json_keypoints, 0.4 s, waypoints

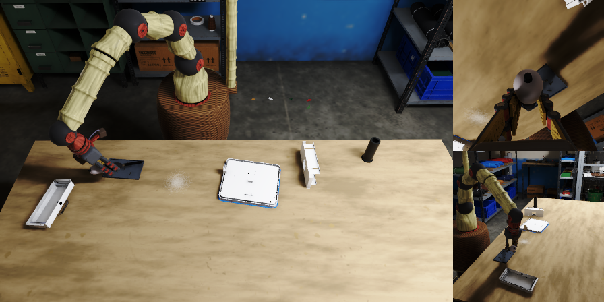R 527 -277 842, -26 25 -93, -72 -69 1, 29. Base. Camera 1373 171 1893, -66 0 -75, 0 100 0
{"arm": {"points": [558.3, -307.4, 953.7, 544.9, -260.5, 841.4, 509.7, -294.4, 842.1]}, "base": [0.0, 0.0, 0.000]}

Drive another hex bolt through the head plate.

{"arm": {"points": [562.7, -302.4, 953.4, 538.6, -266.9, 840.9, 524.3, -281.0, 841.3]}}
